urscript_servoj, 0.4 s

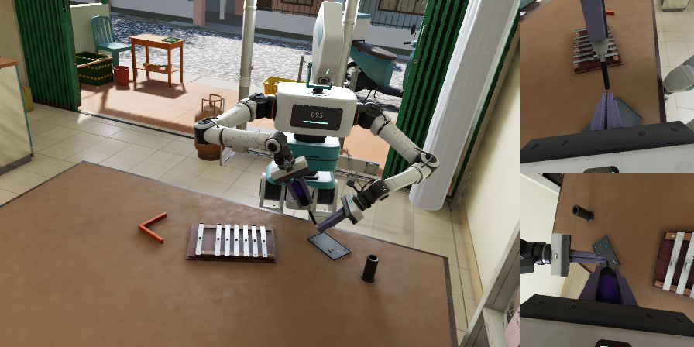R joints 80 40 -76 105 -82 72 62, 447 -41 949, 0 50 -87, 0 -87 -50, 30. L joints 59 44 -75 100 -81 54 -49, 450 36 842, 0 -70 -72, -100 0 0, 2. Torso joints 342. Base. Camera 1704 -251 1703, -89 3 -46, -2 100 9
servoj([1.3882, 0.6969, -1.3190, 1.8294, -1.4357, 1.2651, 1.0907]) # right
rq_move(194) # right
servoj([1.0369, 0.7718, -1.3046, 1.7370, -1.4053, 0.9343, -0.8512]) # left
rq_move(251) # left
set_torso([0.342])
set_base([0.000, 0.000, 0.0000])

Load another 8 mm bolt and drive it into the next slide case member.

servoj([1.3812, 0.6802, -1.3238, 1.8064, -1.4444, 1.2587, 1.0706]) # right
rq_move(214) # right
servoj([1.0367, 0.7723, -1.3045, 1.7378, -1.4055, 0.9338, -0.8511]) # left
rq_move(247) # left
set_base([0.000, 0.000, -0.0002])
